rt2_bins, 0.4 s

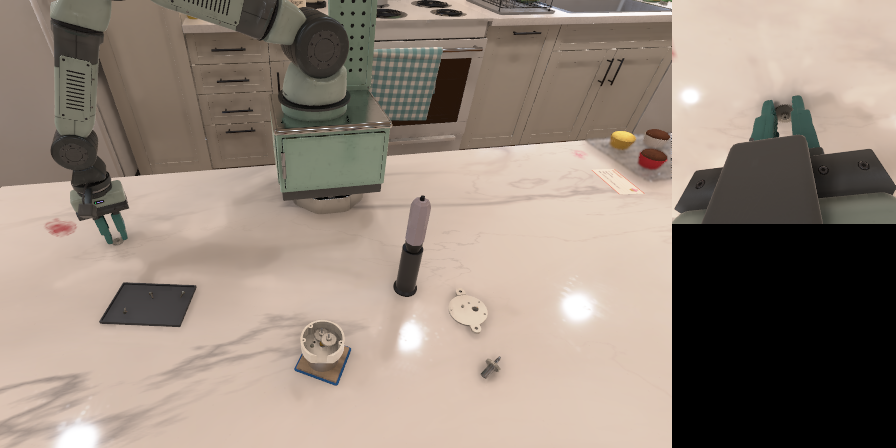R 109 -504 15, 0 0 -100, -31 95 0, 20. Camera 847 -150 596, -76 16 -63, 19 98 2

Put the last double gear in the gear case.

0 128 128 131 128 128 128 255
